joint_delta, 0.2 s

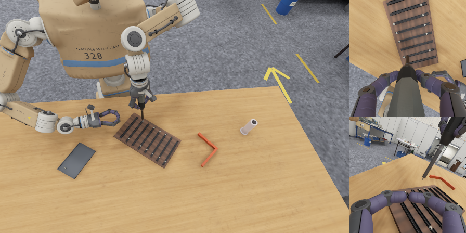R joints 39 43 -65 105 -28 23 110, 328 -21 852, -1 99 -16, 94 6 34, 3, tips 0 -10 128, 0 9 128. L joints 133 2 -112 92 -68 39 -63, 375 78 985, 0 0 -100, 44 -90 0, 23, tips 0 19 145, 0 -21 146. Torso joints 421. Base. Camera 794 -9 1637, -42 27 -86, 35 93 12

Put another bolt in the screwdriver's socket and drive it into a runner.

R554542480531479467344498t500502500i500498500 L486530433461513496414485t500477489i500533483 B500500500
